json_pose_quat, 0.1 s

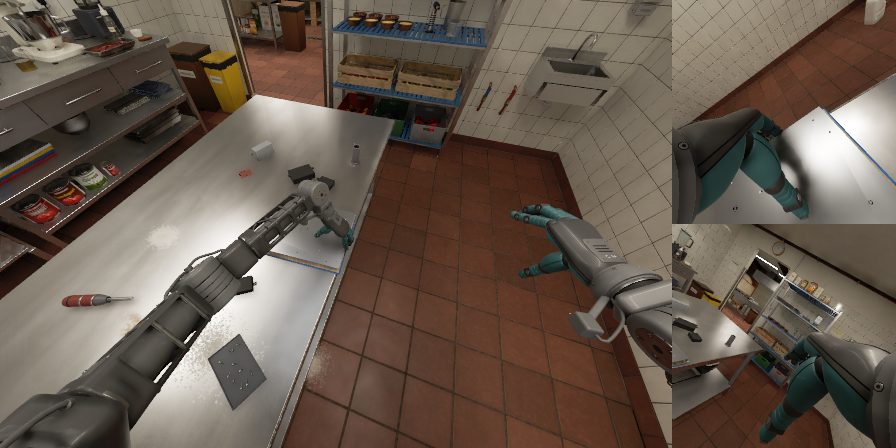R 569 -245 1109, 47 16 -87, 81 30 50, 96, tips 15 -12 123, 21 104 125, 4 106 126, -13 107 122. L 631 178 797, -1 21 -98, -6 97 22, 96, tips 15 12 123, 21 -106 124, 4 -102 126, -13 -104 122. Base. Head 20 53. Camera 229 22 1482, 56 20 -80, 34 -94 0
{"right": {"position": [0.569, -0.245, 1.109], "rotation": [0.152, 0.555, 0.791, 0.209], "gripper": 0.096, "thumb": [0.015, -0.012, 0.123], "index": [0.021, 0.104, 0.125], "middle": [0.004, 0.106, 0.126], "ring": [-0.013, 0.107, 0.122]}, "left": {"position": [0.631, 0.178, 0.797], "rotation": [0.002, 0.030, -0.994, -0.108], "gripper": 0.096, "thumb": [0.015, 0.012, 0.123], "index": [0.021, -0.106, 0.124], "middle": [0.004, -0.102, 0.126], "ring": [-0.013, -0.104, 0.122]}, "base": [0.000, 0.000, 0.000], "head": [0.345, 0.934]}

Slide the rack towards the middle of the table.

{"right": {"thumb": [0.015, -0.012, 0.124], "index": [0.021, 0.106, 0.125], "ring": [-0.013, 0.106, 0.122]}, "left": {"position": [0.631, 0.217, 0.795], "rotation": [0.003, 0.035, -0.992, -0.119], "gripper": 0.085, "index": [0.020, -0.085, 0.129], "middle": [0.004, -0.097, 0.126], "ring": [-0.012, -0.095, 0.124]}, "head": [0.343, 0.933]}
